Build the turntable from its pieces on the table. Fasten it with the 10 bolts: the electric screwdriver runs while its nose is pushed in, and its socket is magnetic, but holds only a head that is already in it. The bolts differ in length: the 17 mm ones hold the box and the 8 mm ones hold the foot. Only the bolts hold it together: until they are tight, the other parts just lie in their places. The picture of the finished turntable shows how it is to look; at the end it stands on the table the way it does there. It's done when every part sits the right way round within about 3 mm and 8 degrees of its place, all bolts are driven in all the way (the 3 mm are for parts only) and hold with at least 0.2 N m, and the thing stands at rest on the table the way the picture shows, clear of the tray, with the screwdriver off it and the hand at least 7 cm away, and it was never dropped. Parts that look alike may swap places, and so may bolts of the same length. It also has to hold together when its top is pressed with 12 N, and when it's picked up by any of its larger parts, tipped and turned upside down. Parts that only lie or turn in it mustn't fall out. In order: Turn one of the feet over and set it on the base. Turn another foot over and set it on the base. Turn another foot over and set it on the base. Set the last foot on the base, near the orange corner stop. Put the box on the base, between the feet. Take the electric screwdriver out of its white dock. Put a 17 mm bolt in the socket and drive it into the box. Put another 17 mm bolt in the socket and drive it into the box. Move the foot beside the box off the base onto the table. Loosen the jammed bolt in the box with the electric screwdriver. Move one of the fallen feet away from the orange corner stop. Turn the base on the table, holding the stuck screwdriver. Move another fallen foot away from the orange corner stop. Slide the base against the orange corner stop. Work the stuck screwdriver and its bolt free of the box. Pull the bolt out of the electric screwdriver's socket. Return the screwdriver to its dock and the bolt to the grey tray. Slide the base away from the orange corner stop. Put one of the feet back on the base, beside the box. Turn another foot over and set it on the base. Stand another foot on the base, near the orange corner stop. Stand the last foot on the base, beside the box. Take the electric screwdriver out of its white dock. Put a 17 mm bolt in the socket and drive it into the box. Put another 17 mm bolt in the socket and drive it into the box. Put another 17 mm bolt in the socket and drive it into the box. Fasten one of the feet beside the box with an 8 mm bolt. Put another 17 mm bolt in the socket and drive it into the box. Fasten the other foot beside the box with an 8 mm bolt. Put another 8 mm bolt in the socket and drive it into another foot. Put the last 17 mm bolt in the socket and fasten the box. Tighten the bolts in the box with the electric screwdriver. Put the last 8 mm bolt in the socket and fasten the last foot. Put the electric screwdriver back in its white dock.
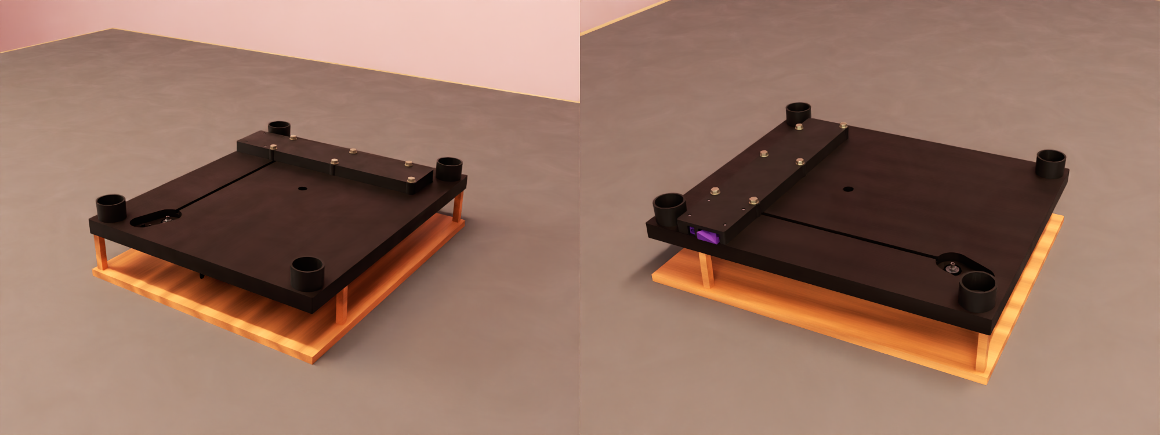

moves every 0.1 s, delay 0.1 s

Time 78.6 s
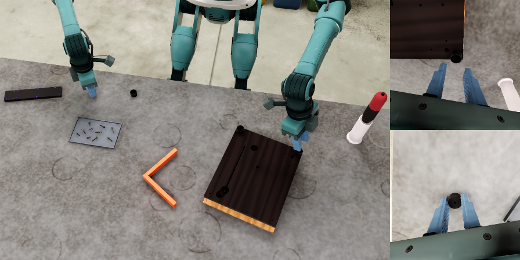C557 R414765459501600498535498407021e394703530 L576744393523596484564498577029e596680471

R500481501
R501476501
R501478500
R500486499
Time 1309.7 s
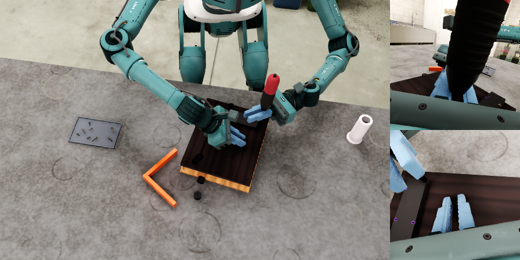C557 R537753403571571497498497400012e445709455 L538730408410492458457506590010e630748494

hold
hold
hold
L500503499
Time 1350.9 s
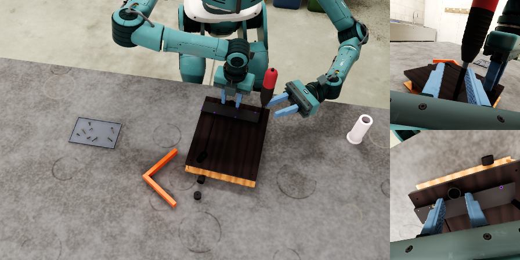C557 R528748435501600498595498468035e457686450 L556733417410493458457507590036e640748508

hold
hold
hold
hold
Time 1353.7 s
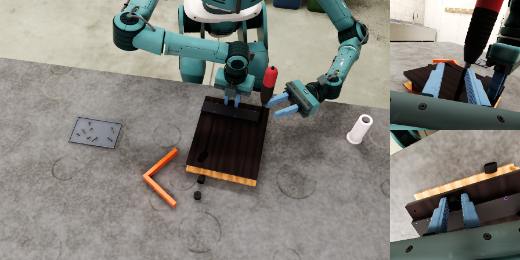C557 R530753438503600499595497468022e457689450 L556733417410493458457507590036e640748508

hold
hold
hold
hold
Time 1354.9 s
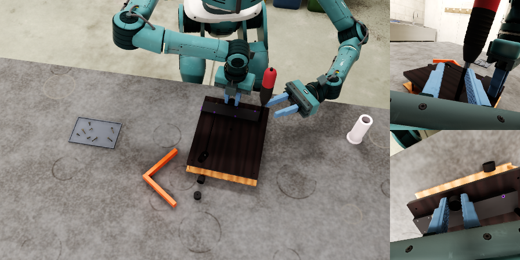C557 R529749438503600499595497468021e456686451 L556733417410493458457507590036e640748508

R468481502
R457490502
R451498503e456499520
R449504504
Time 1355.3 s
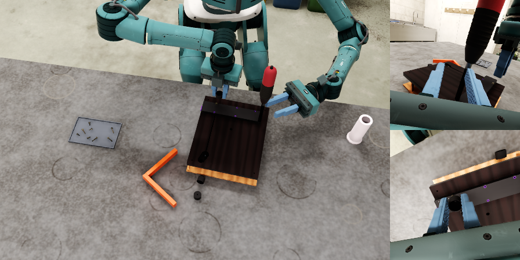C557 R514742438503600499595497468021e439684458 L556733417410493458457507590036e640747508

R451508504
R453513504
R455516505
R456519506
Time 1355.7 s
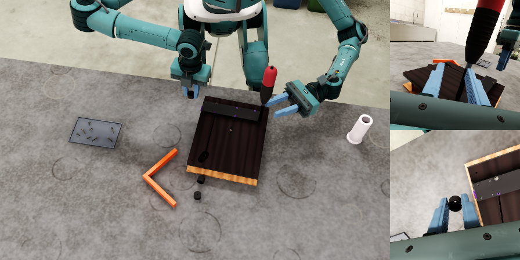C557 R493746440503600499595497468021e422688470 L556733417410493458457506590036e640747508

R460520505
R466520504
R475520503
R485521502
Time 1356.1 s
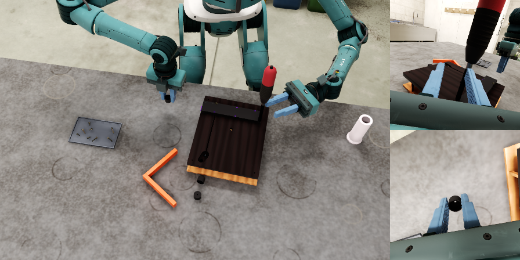C557 R476755443503600499595497468021e412693481 L556733417410493458457507590036e640747508

R493521501
R497519501e500503500
R499514501
hold
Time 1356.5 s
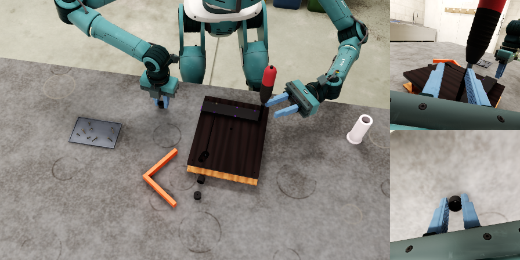C557 R473764443503600499595497468021e412695482 L556733416410493458457507590036e640747508

hold
hold
hold
hold
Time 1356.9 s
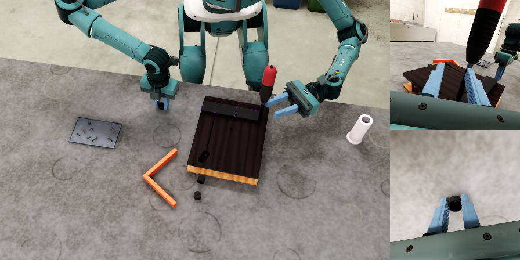C557 R473765443503600499595497468021e412695482 L556733417410493458457507590036e640747508

hold
hold
hold
R500501500
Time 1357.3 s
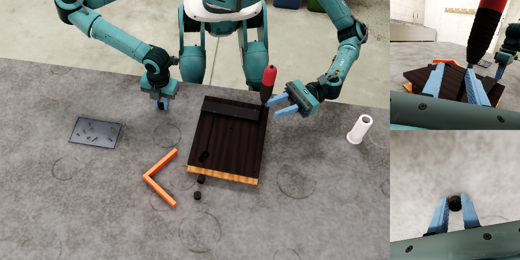C557 R473764443503600499595497468021e412695482 L556733417410493458457507590036e640747508

R500503499
R500506499
R500505500
R500502501500500500515
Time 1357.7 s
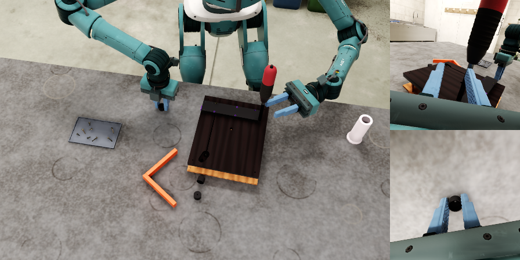C557 R473766443503600499595497468021e412695482 L556733417410493458457507590036e640747508

R500502501500500500514
hold
hold
hold
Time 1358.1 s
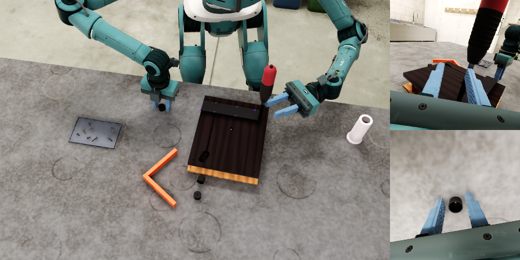C557 R473766443503600499595497468035e412695482 L556733417410493458457507590036e640747508

hold
hold
hold
hold
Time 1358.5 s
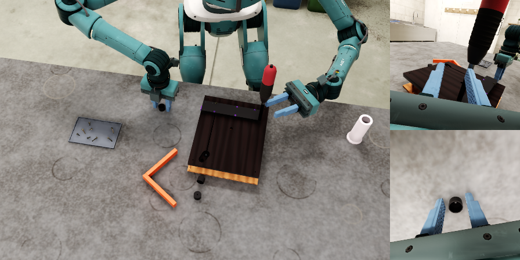C557 R473766443503600499595497468035e412695482 L556733417410493458457507590036e640747508

hold
hold
hold
hold
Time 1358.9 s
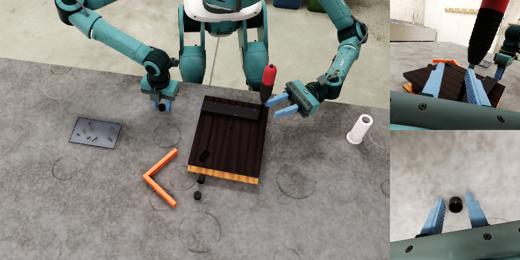C557 R473766443503600499595497468035e412695482 L556733417410493458457507590036e640747508

hold
hold
hold
hold
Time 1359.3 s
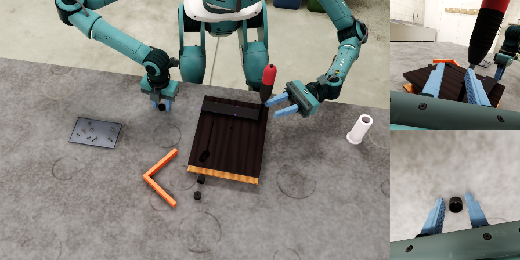C557 R473766443503600499595497468035e412695482 L556733417410493458457507590036e640747508

hold
hold
hold
hold
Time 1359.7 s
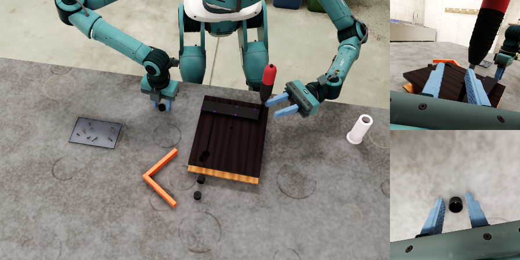C557 R473766443503600499595497468035e412695482 L556733417410493458457507590036e640747508

hold
hold
hold
hold
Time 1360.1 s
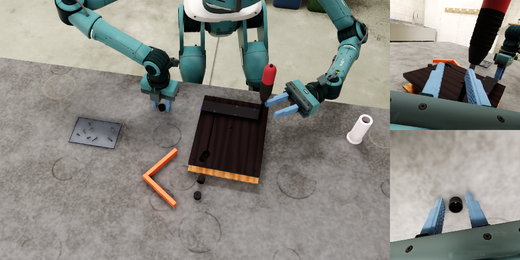C557 R473766443503600499595497468035e412695482 L556733417410493458457507590036e640747508

hold
hold
hold
hold
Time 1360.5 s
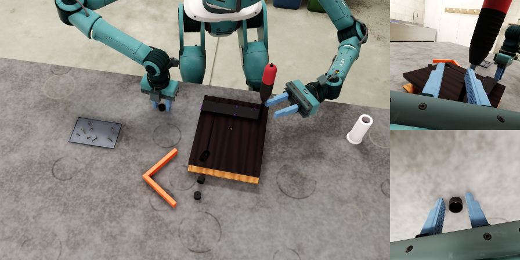C557 R473766443503600499595497468035e412695482 L556733417410493458457507590036e640747508

hold
hold
hold
hold
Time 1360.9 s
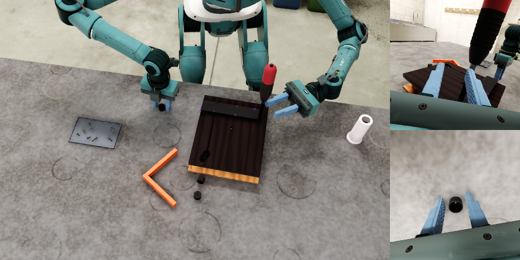C557 R473766443503600499595497468035e412695482 L556733417410493458457507590036e640747508

hold
hold
hold
hold
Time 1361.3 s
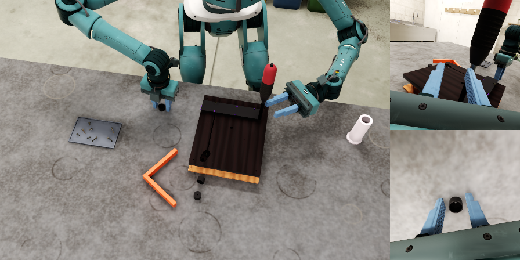C557 R473766443503600499595497468035e412695482 L556733417410493458457507590036e640747508

hold
hold
hold
hold
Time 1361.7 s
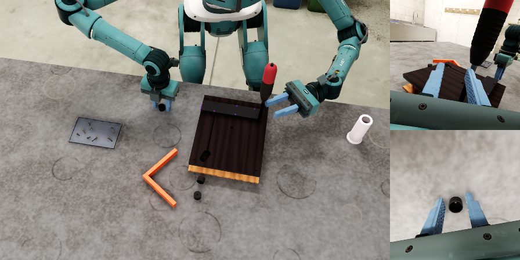C557 R473766443503600499595497468035e412695482 L556733417410493458457507590036e640747508

hold
hold
hold
hold
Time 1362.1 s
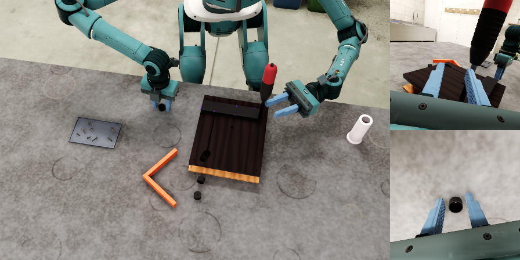C557 R473766443503600499595497468035e412695482 L556733417410493458457507590036e640747508

hold
hold
hold
hold
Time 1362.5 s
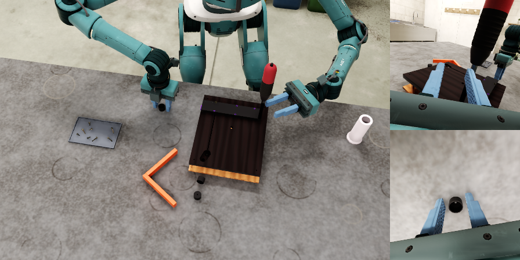C557 R473766443503600499595497468035e412695482 L556733417410493458457507590036e640747508

hold
hold
hold
hold
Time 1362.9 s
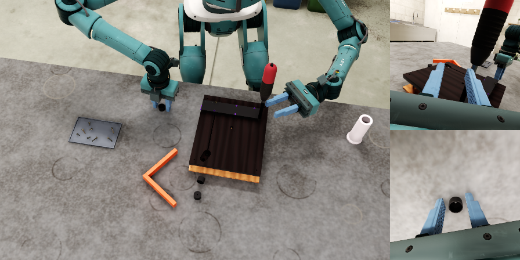C557 R473766443503600499595497468035e412695482 L556733417410493458457507590036e640747508

hold
hold
hold
hold
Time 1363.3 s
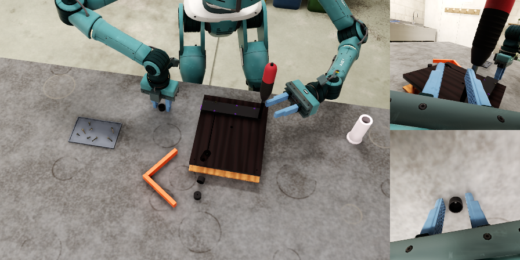C557 R473766443503600499595497468035e412695482 L556733417410493458457507590036e640747508

hold
hold
R500491500
R501480499500500499476
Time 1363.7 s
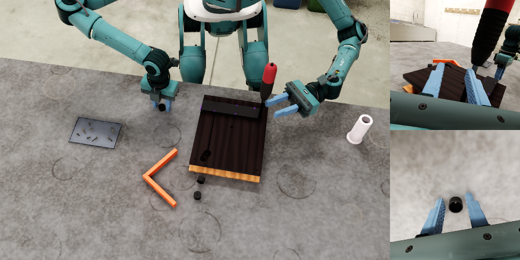C557 R473766443503600499595497468035e412695482 L556733417410493458457507590036e640747508

R509474495502504497500
R520472490504509495500
R533474484507514492500
R542478479509519489500
